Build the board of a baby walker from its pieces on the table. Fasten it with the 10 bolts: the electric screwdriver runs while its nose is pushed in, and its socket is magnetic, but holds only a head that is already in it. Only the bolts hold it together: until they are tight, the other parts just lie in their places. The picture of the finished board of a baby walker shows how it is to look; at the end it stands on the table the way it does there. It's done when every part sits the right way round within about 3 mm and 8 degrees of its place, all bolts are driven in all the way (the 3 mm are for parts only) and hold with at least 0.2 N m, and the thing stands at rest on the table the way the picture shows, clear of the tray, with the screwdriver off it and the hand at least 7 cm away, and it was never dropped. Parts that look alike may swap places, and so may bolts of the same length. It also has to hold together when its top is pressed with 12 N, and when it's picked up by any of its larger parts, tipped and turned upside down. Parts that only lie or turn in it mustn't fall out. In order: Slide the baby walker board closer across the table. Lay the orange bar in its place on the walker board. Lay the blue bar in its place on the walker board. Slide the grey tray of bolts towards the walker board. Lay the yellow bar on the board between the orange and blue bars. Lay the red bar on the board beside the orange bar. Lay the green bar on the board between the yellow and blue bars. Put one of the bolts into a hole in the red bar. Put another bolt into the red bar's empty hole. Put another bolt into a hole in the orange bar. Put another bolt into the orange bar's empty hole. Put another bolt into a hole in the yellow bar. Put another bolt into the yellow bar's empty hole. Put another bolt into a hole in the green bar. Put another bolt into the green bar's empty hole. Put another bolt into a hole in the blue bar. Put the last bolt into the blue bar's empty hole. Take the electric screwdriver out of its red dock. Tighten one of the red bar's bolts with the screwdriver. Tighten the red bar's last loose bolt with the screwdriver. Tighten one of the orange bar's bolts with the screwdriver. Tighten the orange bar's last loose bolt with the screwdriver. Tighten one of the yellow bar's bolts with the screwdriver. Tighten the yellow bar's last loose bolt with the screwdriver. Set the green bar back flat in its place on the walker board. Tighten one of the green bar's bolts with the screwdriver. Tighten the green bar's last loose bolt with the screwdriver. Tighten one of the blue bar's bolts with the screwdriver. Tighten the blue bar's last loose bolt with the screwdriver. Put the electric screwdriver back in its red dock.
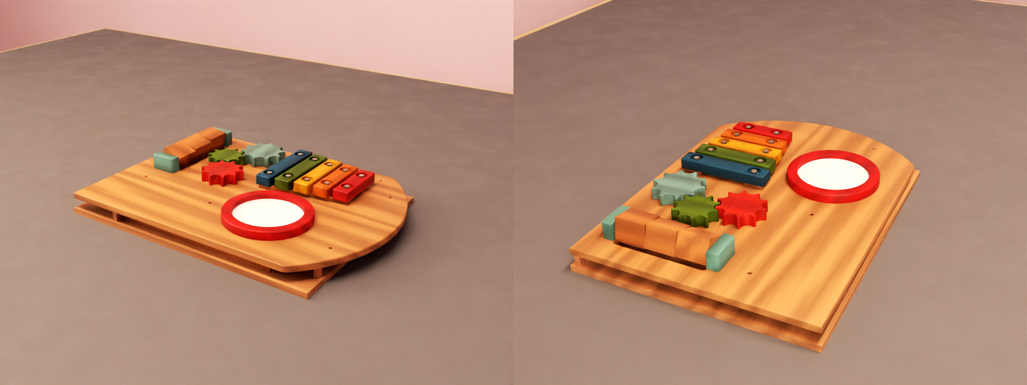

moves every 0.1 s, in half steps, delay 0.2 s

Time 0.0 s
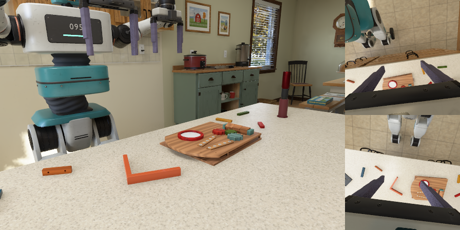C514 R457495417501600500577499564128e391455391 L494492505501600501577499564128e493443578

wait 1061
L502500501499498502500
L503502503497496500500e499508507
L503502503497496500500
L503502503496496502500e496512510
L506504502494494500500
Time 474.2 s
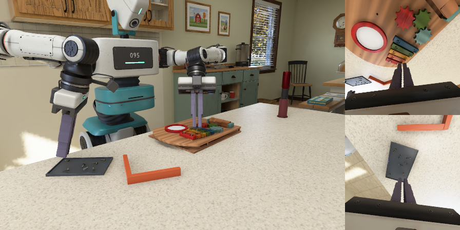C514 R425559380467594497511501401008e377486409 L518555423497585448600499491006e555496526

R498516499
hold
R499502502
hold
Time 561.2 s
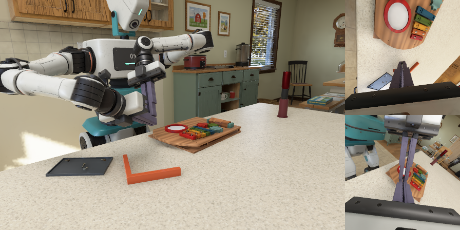C514 R483548421547547575588465467002e386509407 L481544421513583445588465468006e533481503

hold
hold
R498498496 L499498502
R492494488 L496488502
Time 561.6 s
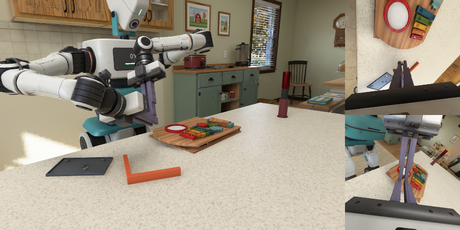C514 R483548421547547575588465467010e386509407 L481544421513583445588465468006e533481503

R483490474496500499500 L503484505500498503500
R470488455487498499500 L525490514502494510500
R457492443475496502500 L550502522504488517500
R442504441454494505500 L570512527507484522500
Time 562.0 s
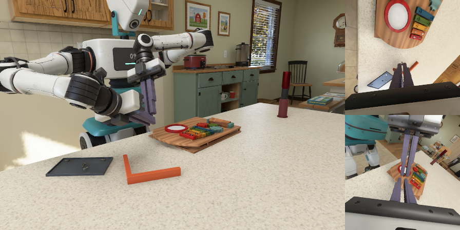C514 R478546414546552572588463470010e385508407 L484542423511584446591469471006e535480505

R434514445437492506500 L581520529509482524500
R431520448430488508500 L584520531509482524500
R430522449430486510500 L581520531507482522500
R429522451430484513500e440472520 L574522528507484519500
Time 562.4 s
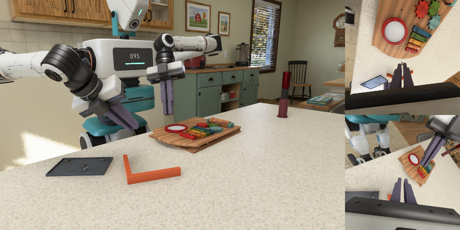C514 R466548404540578548591458492010e374500409 L500545429504587452597485481006e548486517

R430522452430482516500 L560528523507486517500
R434520451432482517500 L538534514505490510500
R434520451435482520500 L520536507
R437522453439484521500 L509526502502498501500
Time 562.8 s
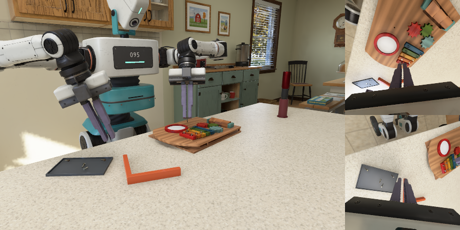C514 R450553393527596505593473523010e361496413 L513551434497589455600498491006e555491527

R445528463449486519500 L502516501
R463536476467490514500 L500508500
R479538484482496508500
R491530492
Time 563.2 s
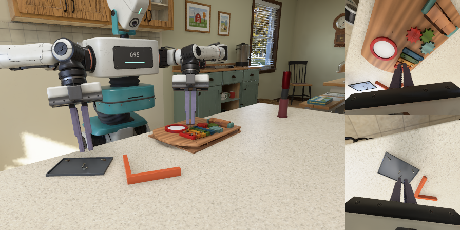C514 R439560385516594469592498539010e354497417 L514555434497590456600499491006e556493528

R497516497
R498506499
hold
hold
